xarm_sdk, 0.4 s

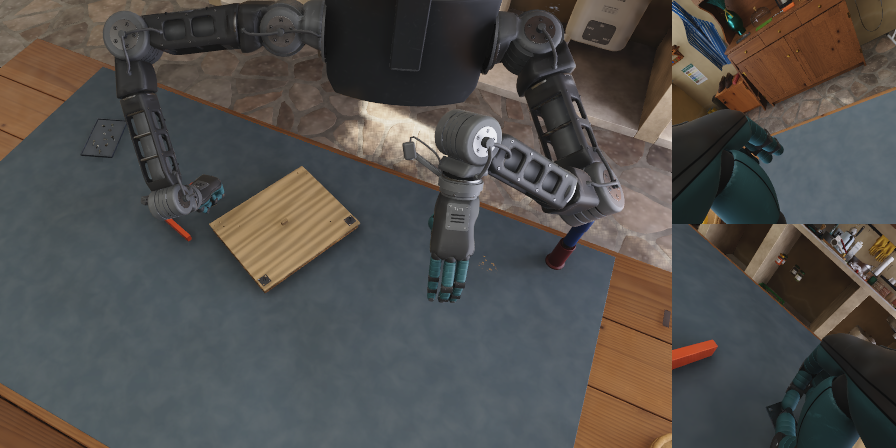R 197 -457 56, -12 9 -99, -96 23 13, 0, tips 17 38 106, 19 56 107, 6 45 65, -10 42 57. L 517 73 416, 0 0 -100, -100 0 0, 96, tips 15 12 123, 21 -106 124, 4 -106 125, -13 -107 122. Base. Camera 944 -47 1172, -54 -6 -84, -11 99 0
right.set_servo_cartesian([197.2, -457.1, 55.5, 172.3, 3.4, -104.1])
right.set_gripper_position(0)
right.move_thumb(17.0, 38.1, 106.0)
right.move_index(18.7, 55.5, 107.0)
right.move_middle(6.0, 44.7, 64.6)
right.move_ring(-9.8, 42.5, 57.1)
left.set_servo_cartesian([516.8, 73.1, 415.5, 180.0, 0.1, -89.9])
left.set_gripper_position(850)
left.move_thumb(15.1, 12.0, 123.1)
left.move_index(21.1, -105.7, 124.2)
left.move_middle(4.0, -106.2, 125.3)
left.move_ring(-12.5, -106.9, 121.5)
base.move(0.0, 0.0, 0.0)

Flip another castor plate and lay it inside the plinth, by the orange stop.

right.set_servo_cartesian([245.3, -414.2, 51.8, 178.6, 0.7, -91.1])
right.move_thumb(17.5, 40.1, 105.3)
right.move_index(19.7, 52.7, 104.9)
right.move_middle(6.0, 44.8, 64.6)
right.move_ring(-9.8, 42.5, 57.0)
left.set_servo_cartesian([516.8, 73.2, 415.6, 180.0, 0.1, -89.9])
base.move(-0.2, 0.0, 0.0)
